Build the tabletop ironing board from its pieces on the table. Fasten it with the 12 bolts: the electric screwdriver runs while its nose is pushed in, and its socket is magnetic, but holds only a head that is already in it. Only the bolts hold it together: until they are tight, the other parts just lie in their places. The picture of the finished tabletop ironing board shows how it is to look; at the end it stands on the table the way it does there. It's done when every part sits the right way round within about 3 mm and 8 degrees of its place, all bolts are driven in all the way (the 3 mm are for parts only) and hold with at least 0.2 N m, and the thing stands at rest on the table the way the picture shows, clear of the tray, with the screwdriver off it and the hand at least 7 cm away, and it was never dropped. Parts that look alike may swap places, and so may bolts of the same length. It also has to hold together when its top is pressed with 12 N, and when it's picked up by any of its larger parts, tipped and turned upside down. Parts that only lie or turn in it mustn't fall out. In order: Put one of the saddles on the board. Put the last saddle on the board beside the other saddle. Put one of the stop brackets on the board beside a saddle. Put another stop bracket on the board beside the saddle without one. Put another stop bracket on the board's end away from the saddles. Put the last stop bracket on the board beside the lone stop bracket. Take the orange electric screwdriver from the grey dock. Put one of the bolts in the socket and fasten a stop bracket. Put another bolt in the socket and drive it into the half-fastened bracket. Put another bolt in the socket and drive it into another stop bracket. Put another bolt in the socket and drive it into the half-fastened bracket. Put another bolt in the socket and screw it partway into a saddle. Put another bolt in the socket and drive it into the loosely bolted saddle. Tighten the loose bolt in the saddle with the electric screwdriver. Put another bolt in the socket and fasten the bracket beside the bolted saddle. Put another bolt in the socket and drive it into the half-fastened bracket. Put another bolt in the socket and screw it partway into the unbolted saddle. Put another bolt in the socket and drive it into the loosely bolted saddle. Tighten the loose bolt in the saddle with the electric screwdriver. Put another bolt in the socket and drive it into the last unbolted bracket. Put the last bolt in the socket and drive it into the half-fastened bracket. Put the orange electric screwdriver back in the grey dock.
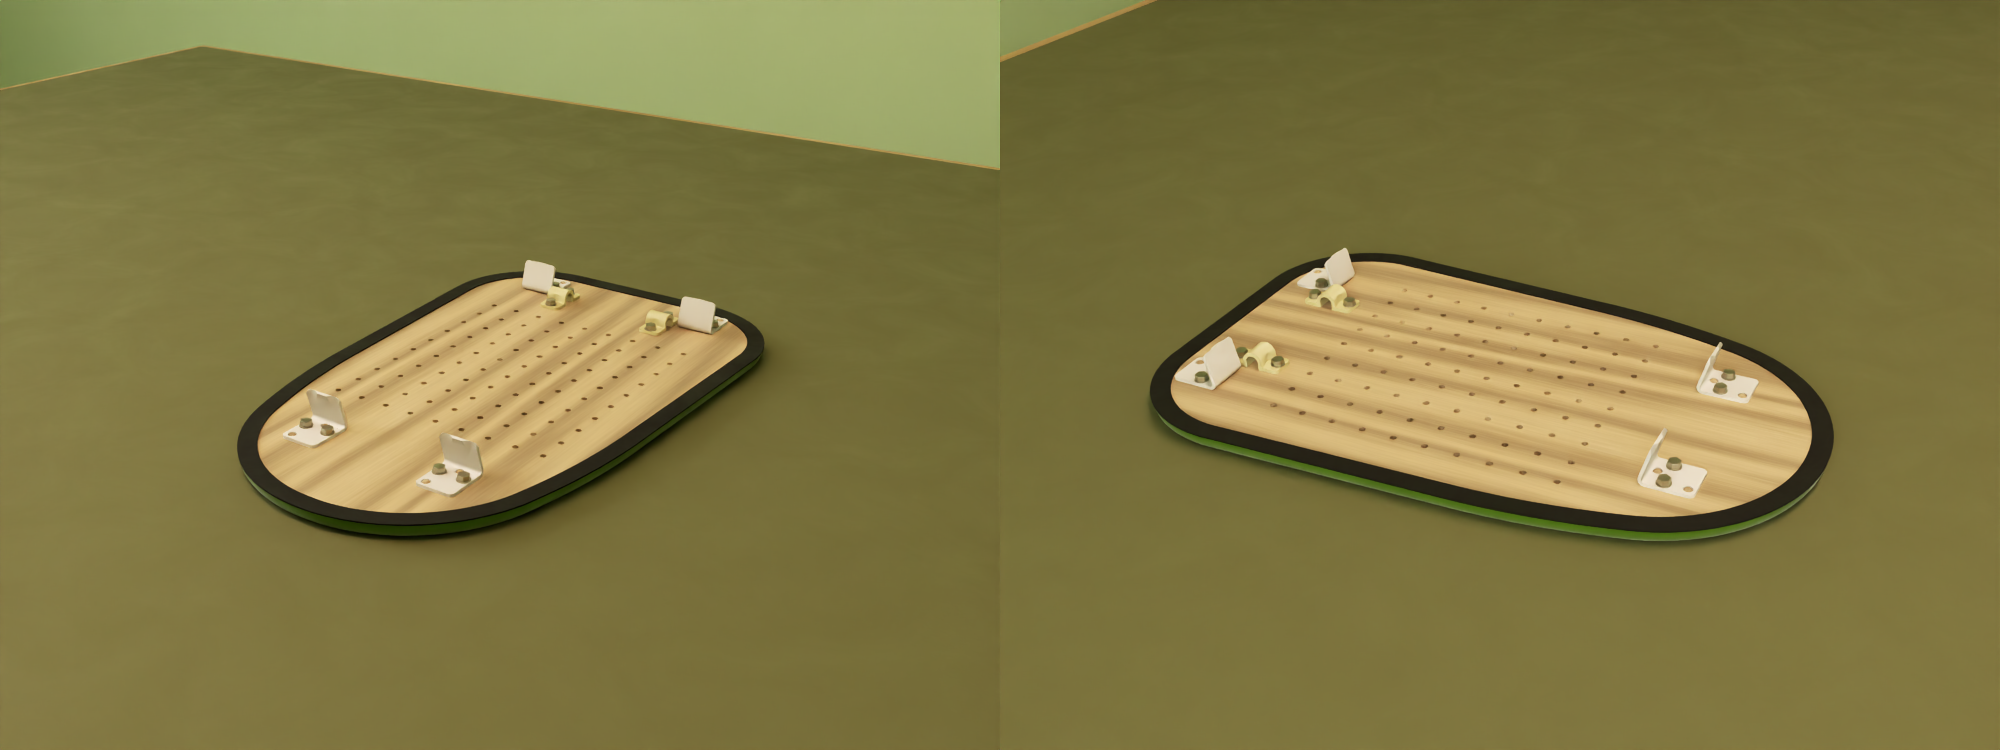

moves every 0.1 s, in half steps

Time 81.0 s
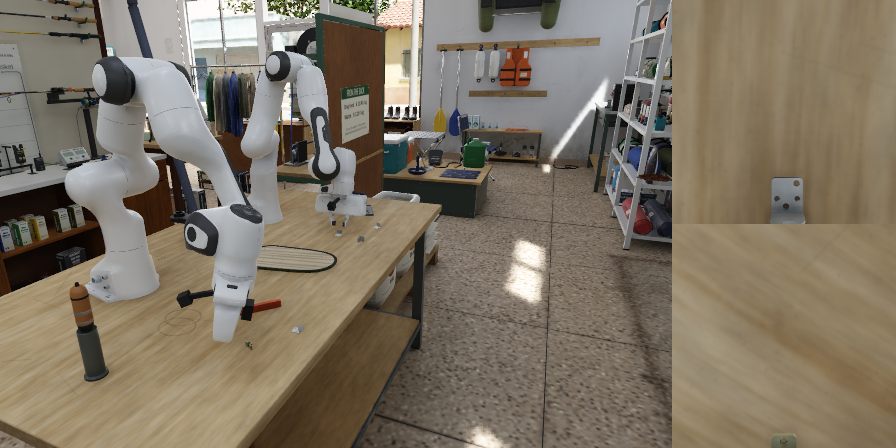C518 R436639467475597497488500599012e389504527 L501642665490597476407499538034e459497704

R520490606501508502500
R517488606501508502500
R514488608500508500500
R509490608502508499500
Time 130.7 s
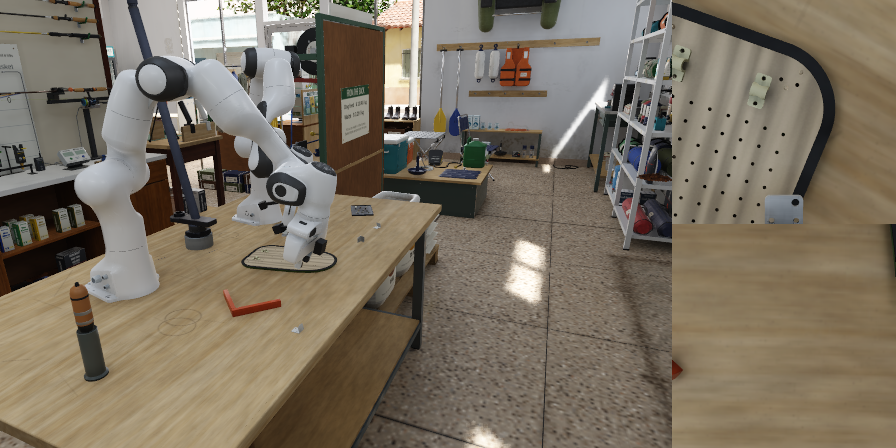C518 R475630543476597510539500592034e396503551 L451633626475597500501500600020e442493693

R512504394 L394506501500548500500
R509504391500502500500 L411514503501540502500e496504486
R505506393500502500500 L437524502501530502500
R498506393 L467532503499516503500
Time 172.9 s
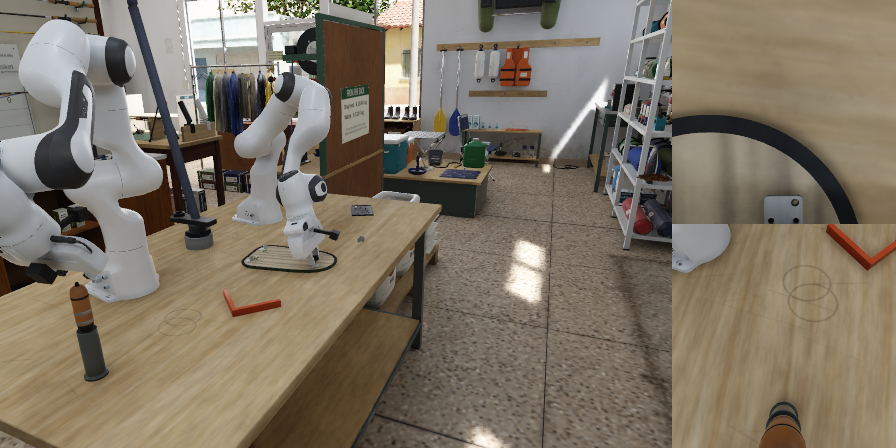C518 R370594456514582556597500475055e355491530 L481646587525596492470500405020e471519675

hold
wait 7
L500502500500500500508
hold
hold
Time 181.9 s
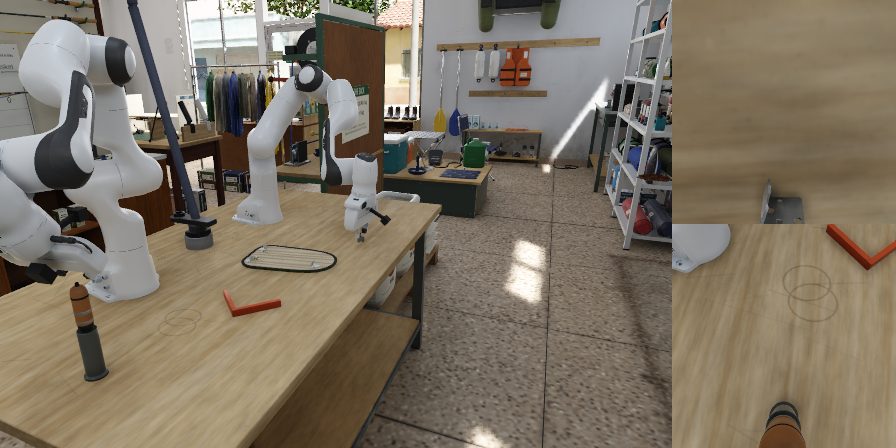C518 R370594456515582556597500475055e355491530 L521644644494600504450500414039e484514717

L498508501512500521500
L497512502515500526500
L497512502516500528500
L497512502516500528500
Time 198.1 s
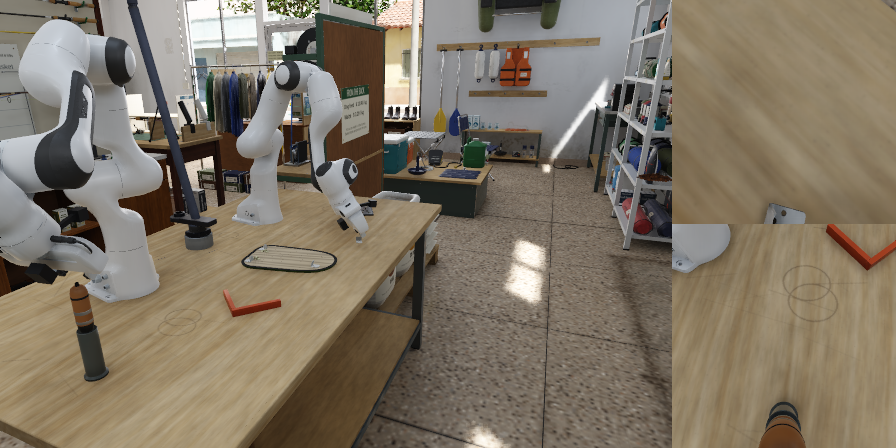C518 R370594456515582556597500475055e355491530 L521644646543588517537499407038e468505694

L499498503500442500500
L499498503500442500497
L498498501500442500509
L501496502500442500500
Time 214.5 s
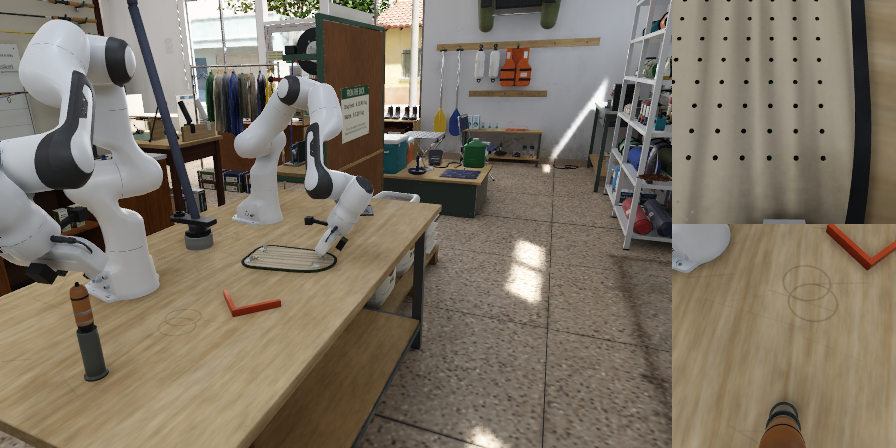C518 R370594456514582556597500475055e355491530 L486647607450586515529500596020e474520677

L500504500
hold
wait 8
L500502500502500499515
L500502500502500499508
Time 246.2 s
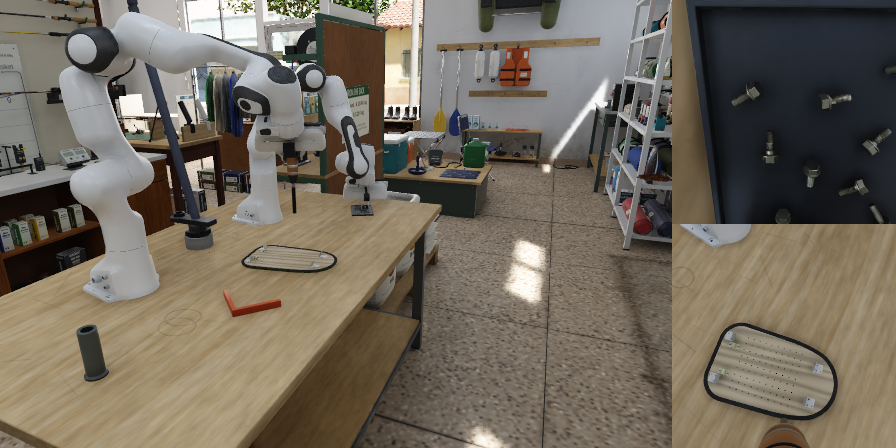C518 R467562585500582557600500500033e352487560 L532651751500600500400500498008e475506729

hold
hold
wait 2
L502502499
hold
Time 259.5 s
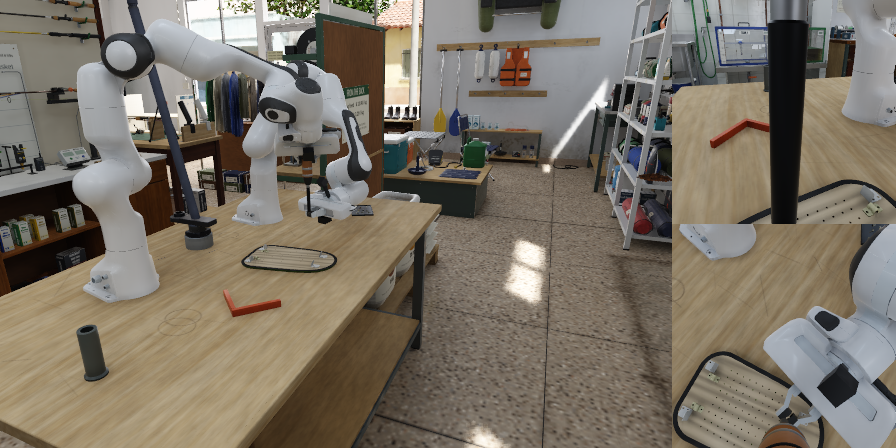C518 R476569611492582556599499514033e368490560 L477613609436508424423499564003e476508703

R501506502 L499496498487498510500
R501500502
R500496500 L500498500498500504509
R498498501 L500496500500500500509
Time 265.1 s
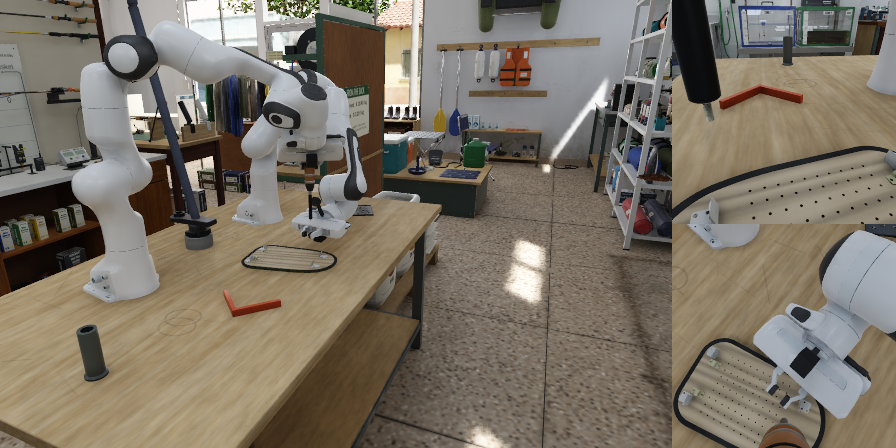C518 R479575602490581557599502516033e372490559 L473632608450520416414499551017e482516699

R521574432503498505500 L463528500548460475500
R520572438 L464522502551460477500
R516568444502498503500 L465520504553462481497
R514560460 L465524504549464485500
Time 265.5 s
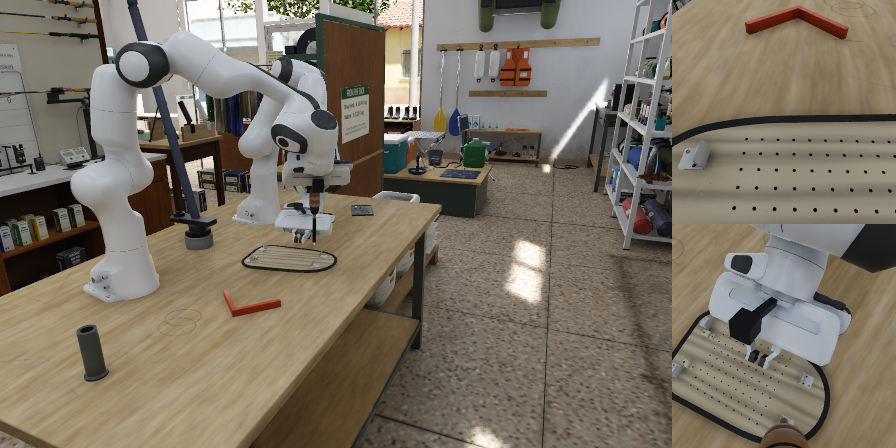C518 R483590589486580559598504518033e382494554 L465637609480555419403499524009e467505692

R508556474 L468534505543468491497
R506546490 L477538504531478494500
R502536496 L489536502515492498497
R500522500 L497528499
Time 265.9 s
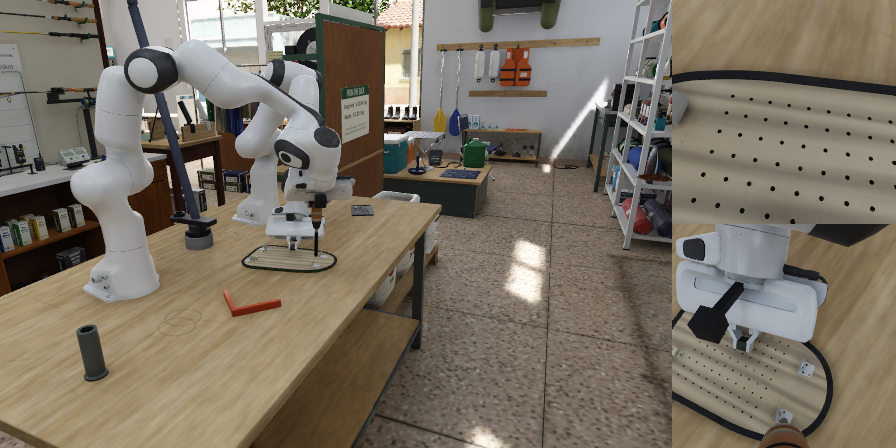C518 R484600587486580559598504518033e388497552 L461645610491570429401499511000e463507684

L499518498500500500500
L501510497
R500498500 L502506499
L500504500
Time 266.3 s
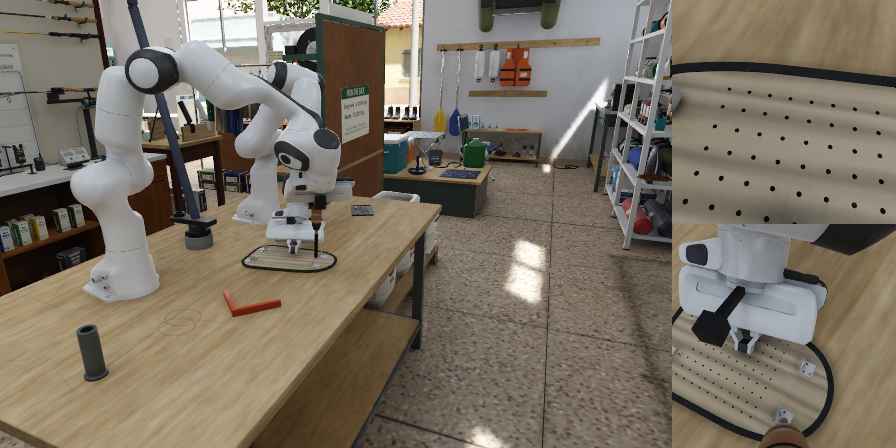C518 R484600587486580558598504517033e388498552 L461647609492569429401499511000e465509682

hold
L500504500
L500504500
L500504500
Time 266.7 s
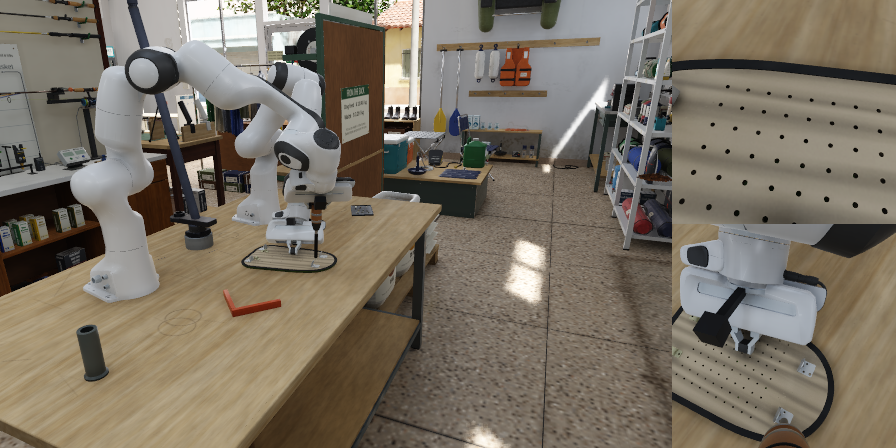C518 R483600587486580558598504517033e388498552 L461648609491569429401499511000e465509682

hold
L500504500
hold
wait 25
R498500508499500498500
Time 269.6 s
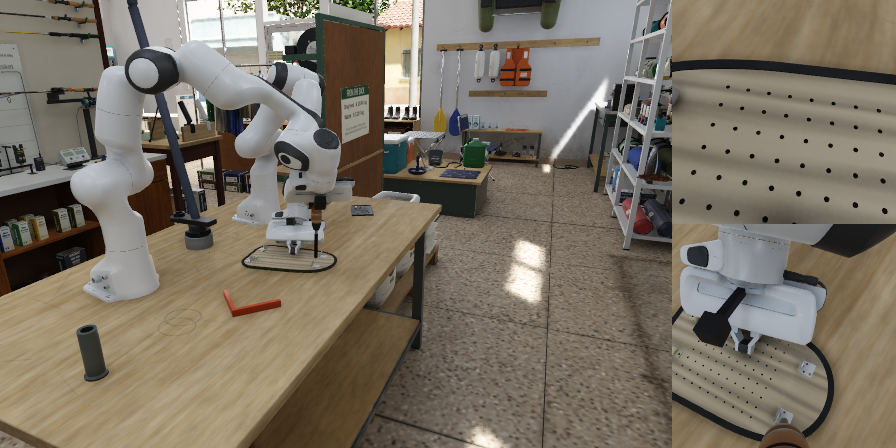C518 R483600587486580558598504517033e388498552 L461648609492569428401500511000e465509682

R497502515498502497500 L500506500
R497506515 L500508500
R500512507
R499516503
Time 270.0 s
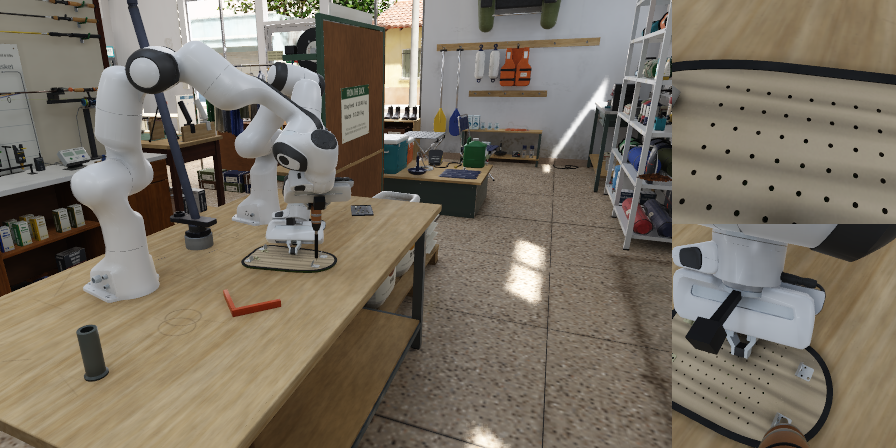C518 R483602589488581558599503516033e388498553 L461648609492569428401500511000e465509682

R498514501
R497510499
R497508499
R498504501
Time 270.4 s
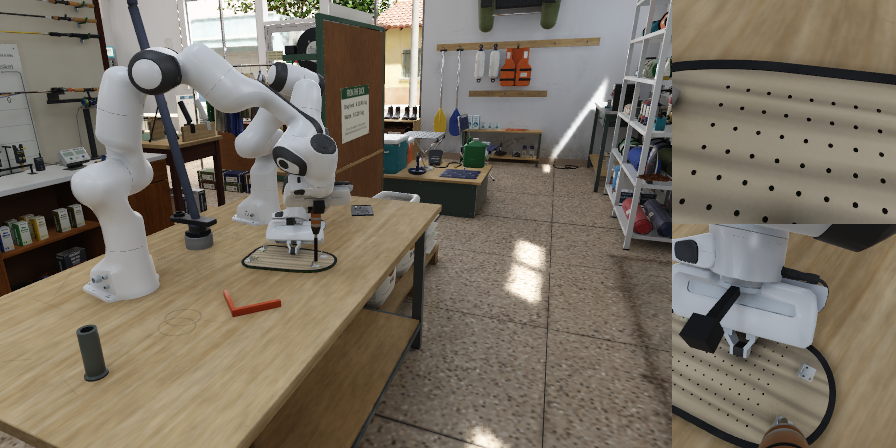C518 R483605589488581558599503516033e389498553 L461648609492569428401500511000e465509682

hold
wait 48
R499500498
R499502498
R499504498
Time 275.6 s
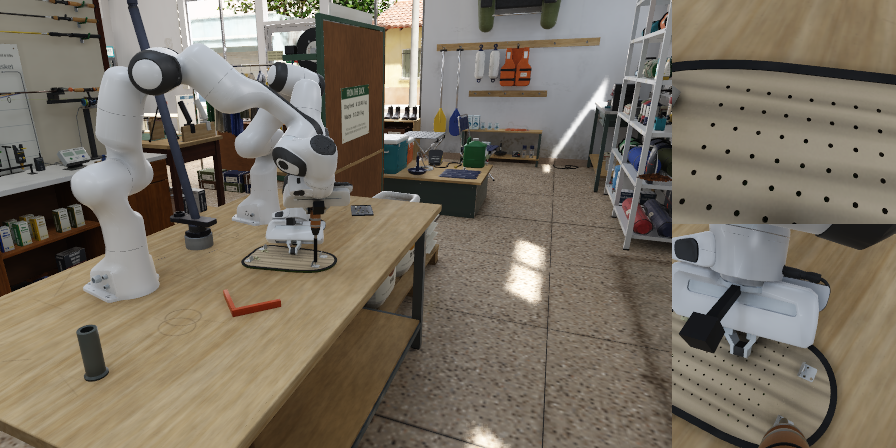C518 R482605589488581558599503516033e389498553 L461648609492569428401500511000e465509682

R500504500
R500504500
hold
R500504500
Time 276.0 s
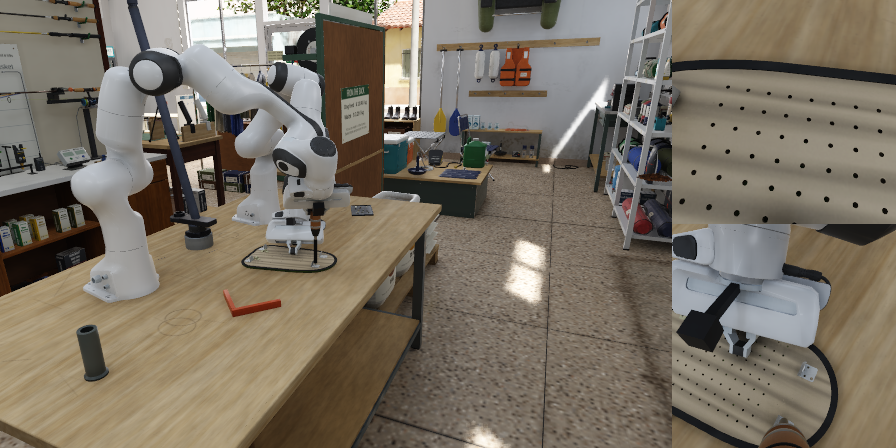C518 R482606589488581558599503516033e389499553 L461648609492569428401500511000e465509682

hold
hold
hold
hold
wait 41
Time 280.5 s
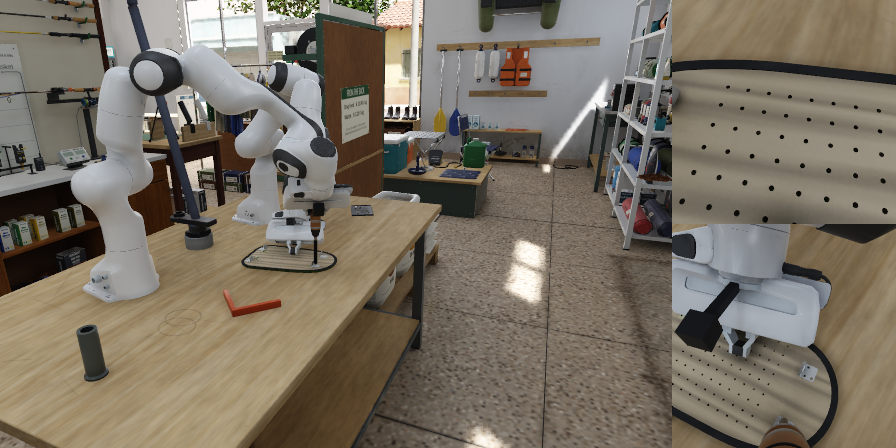C518 R482606590488581558599503516033e390499553 L461648609492569428401500511000e465509682

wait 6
R500500500
R500502500
R500504500
R500504500
R500506500
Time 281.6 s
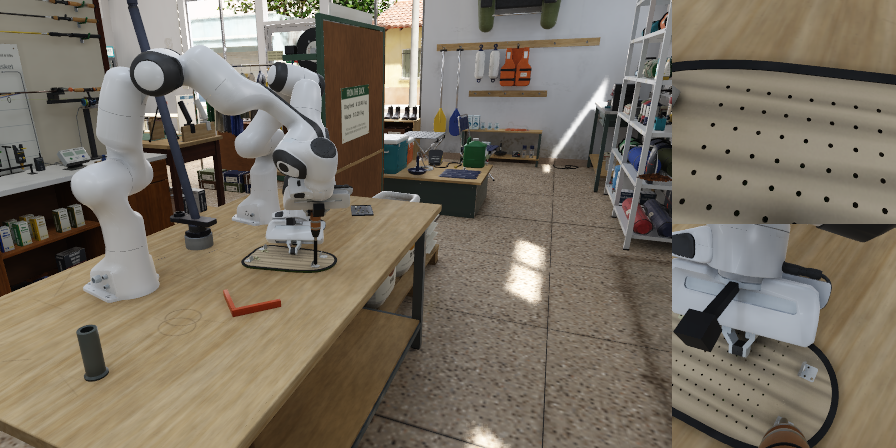C518 R482607590488581558599503516033e390499552 L461648609492569428401500511000e465509682

hold
R500506500
hold
R498506501
R497506499
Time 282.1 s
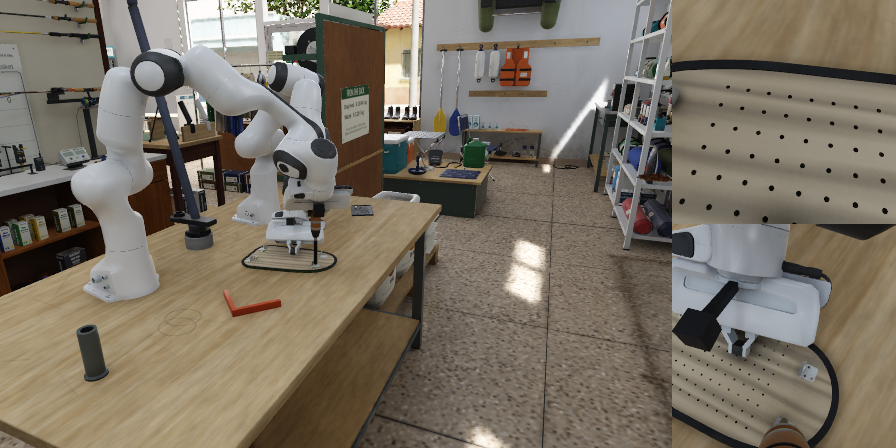C518 R482607590488581558599503516033e390499552 L461648609492569428401500511000e465509682

hold
R499506498
R502506499
R502508499
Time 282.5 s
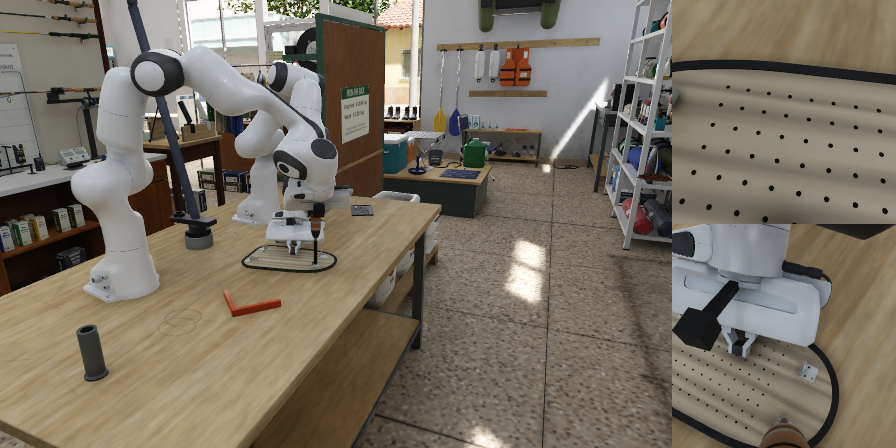C518 R483607589487580558599503517033e390499552 L461648609492569428401500511000e465509682

R501508502
R498506501
hold
R497508499
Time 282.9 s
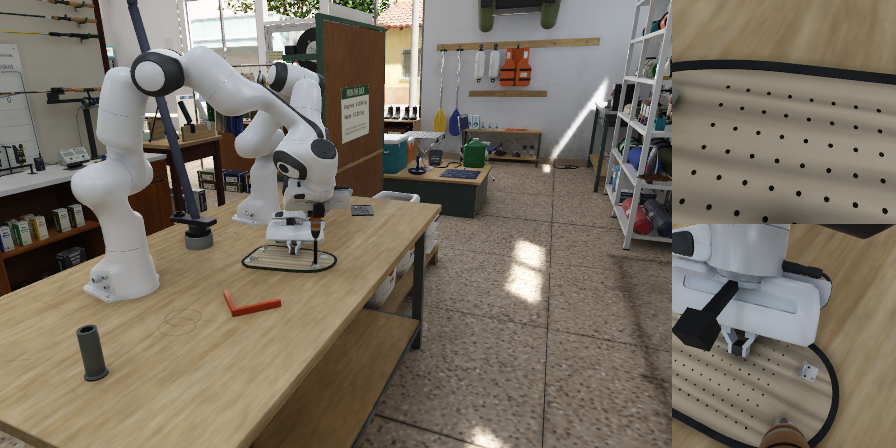C518 R482608590488581558599503516033e390499552 L461648609492569428401500511000e465509682

hold
R499508498
hold
R500508500
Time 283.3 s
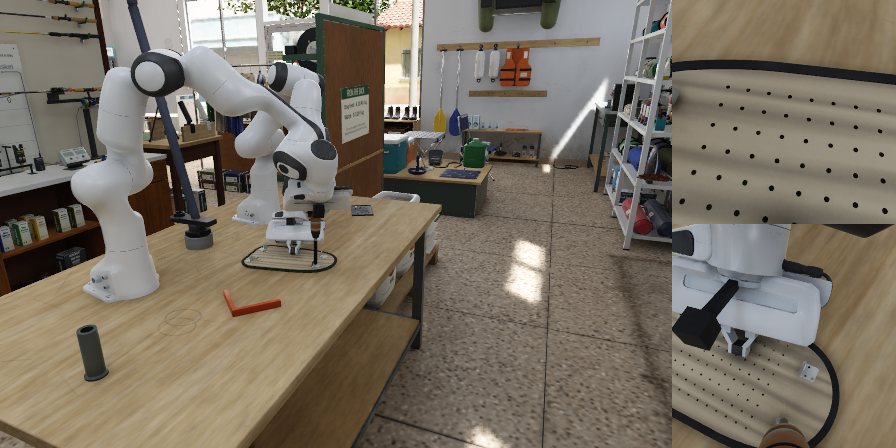C518 R482608589488580558599503517033e391499552 L461648609492569428401500511000e465509682

hold
hold
hold
hold
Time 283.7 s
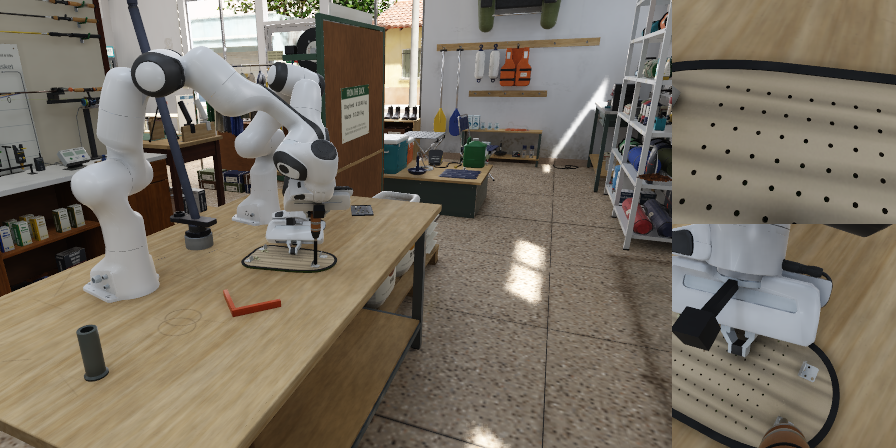C518 R482608590488580558599503517033e391499552 L461648609492569428401500511000e465509682

hold
R499508498
hold
hold
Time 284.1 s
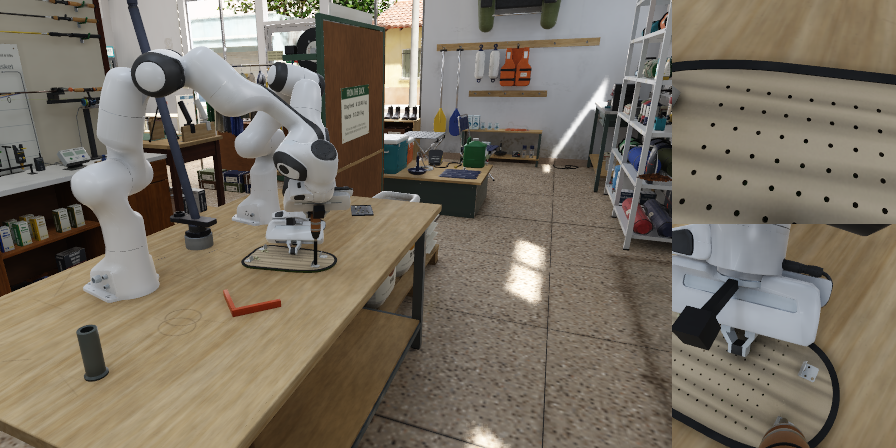C518 R482608589488580558599503517033e391499552 L461648609492569428401500511000e465509682

R500508500
hold
hold
hold
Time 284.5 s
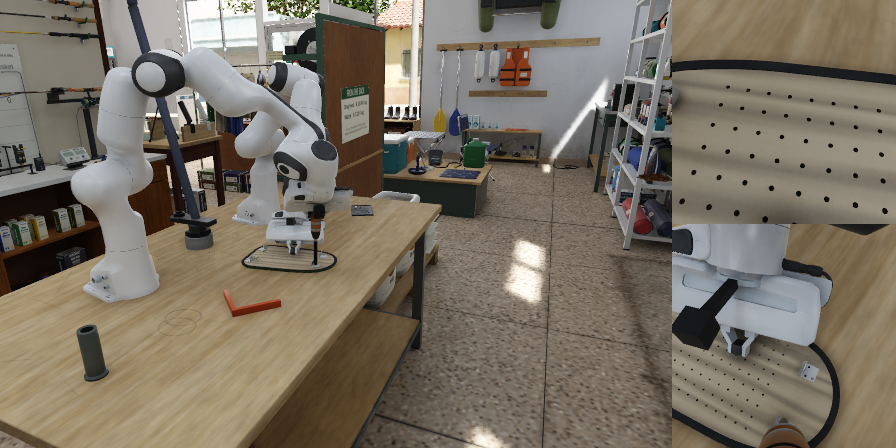C518 R482608590487580558599503517033e391499552 L461648609492569428401500511000e465509682

hold
hold
hold
hold
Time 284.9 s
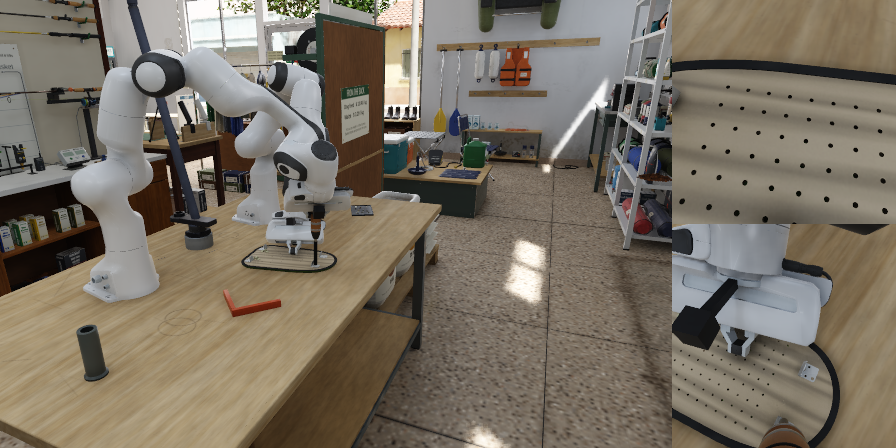C518 R482608589487580558599503517033e391499552 L461648609492569428401500511000e465509682

hold
hold
hold
hold
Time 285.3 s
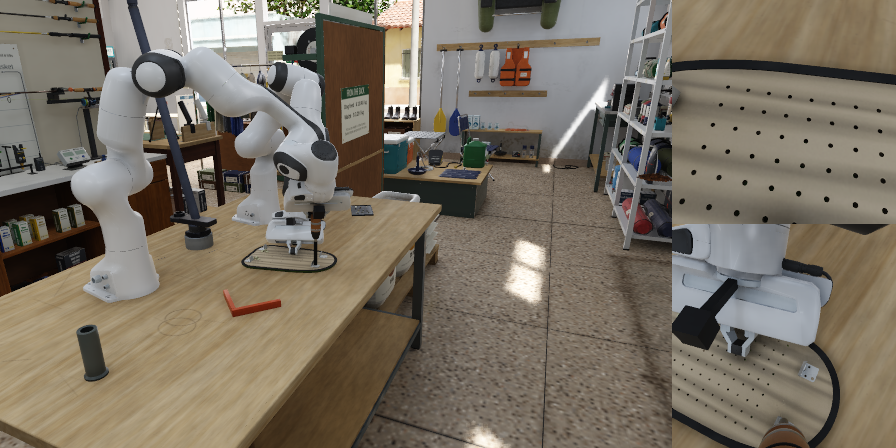C518 R482608590487580558599503517033e391499552 L461648609492569428401500511000e465509682

hold
hold
hold
hold
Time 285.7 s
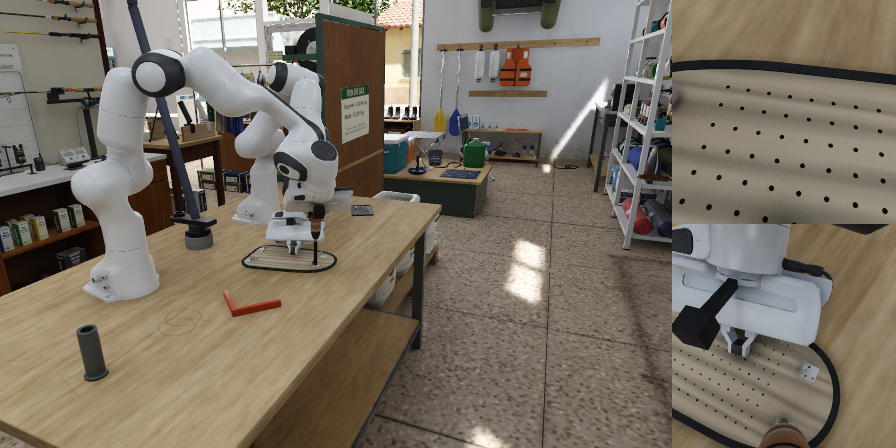C518 R482608590487580558599503517033e391500552 L461648609492569428401500511000e465509682

hold
hold
hold
hold
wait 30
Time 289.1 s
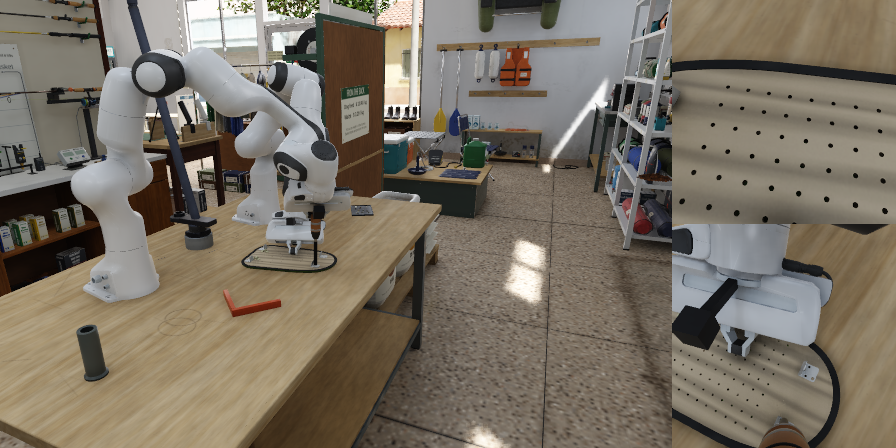C518 R482608590487580558599503517033e391500552 L461648609492569428401500511000e465509682

hold
hold
hold
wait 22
R500498500
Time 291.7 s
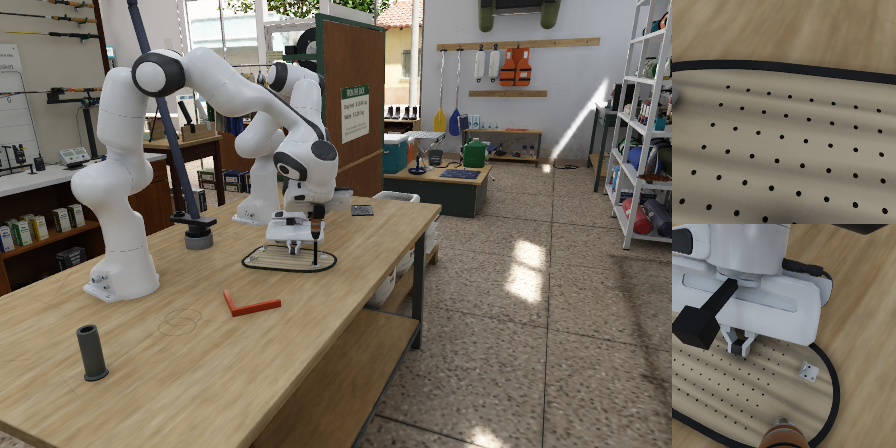C518 R482608590487580558599503517033e391499552 L461648609492569428401500511000e465509682

R500488500
R500480500
R502468499
R502456496
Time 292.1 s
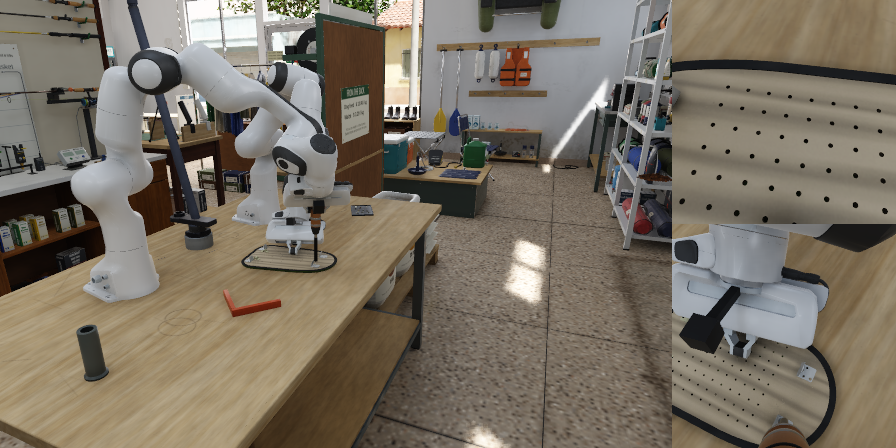C518 R483603589488581558599503516033e389498553 L461648609492569428401500511000e465509682

R503452494 L500506500
R506458487 L501494502
R504470484 L502478508
R502484487 L507454524
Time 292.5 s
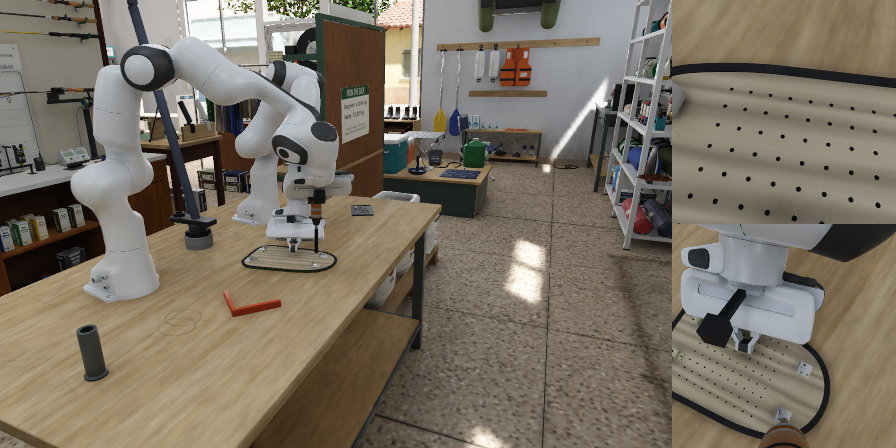C518 R483596587488581558599503516033e385496553 L462645611492569429401499511000e464508683

L519444540502504499514
L546452547502510499509
L574466548503516501500
L592478546504520500500
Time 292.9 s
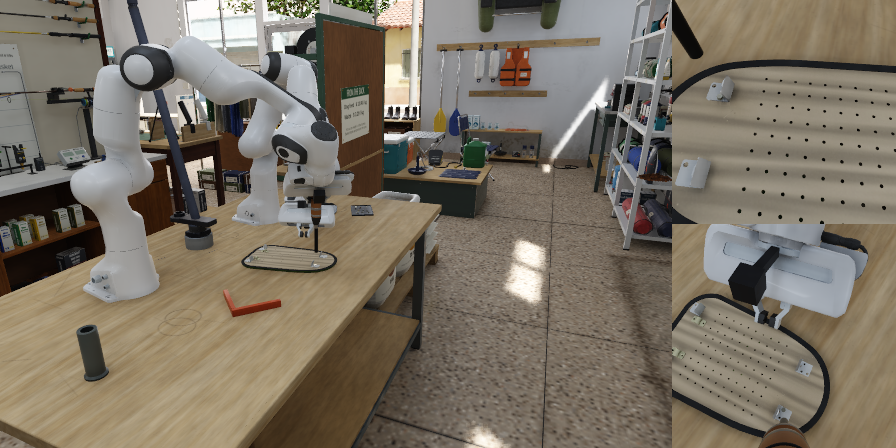C518 R483596587488581558599503516033e385496553 L473635620486571431402499519008e458499694

L597484543506524499500
L597488543505528497500
L597488548507530496500
L595490556507534496500
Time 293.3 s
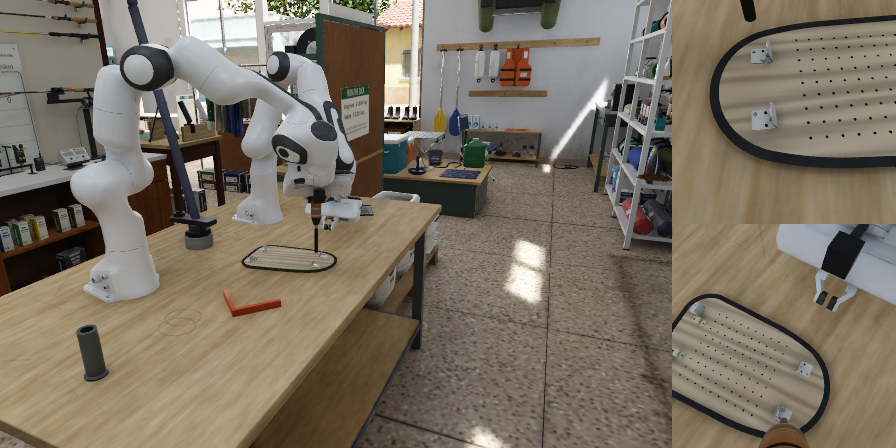C518 R483596587488581558599503516033e385496553 L494633630472574439408499540008e461499701

L591490561506536494500
L586494568508540493500
L582494575509544492500
L576496583509548492500
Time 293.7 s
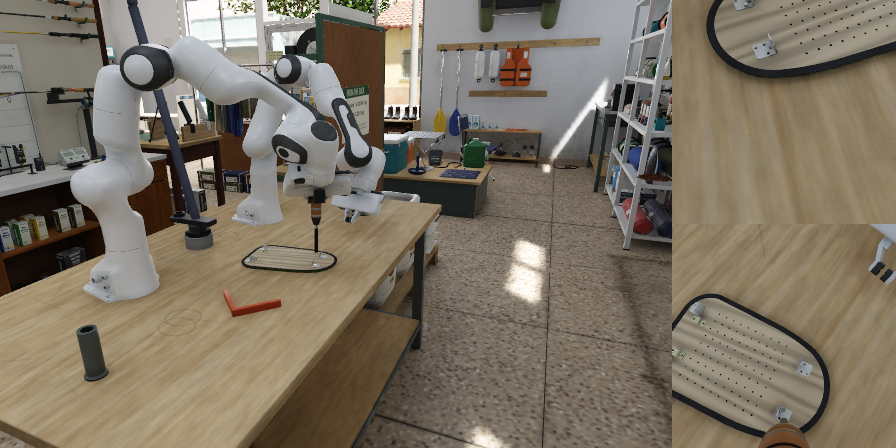C518 R483596587488581558599503516033e385496553 L512631645458579454425499567008e466500706

L571496586508552491500
L565498592507556489500
L558498596507558489500
L552500597506560487500e518512520
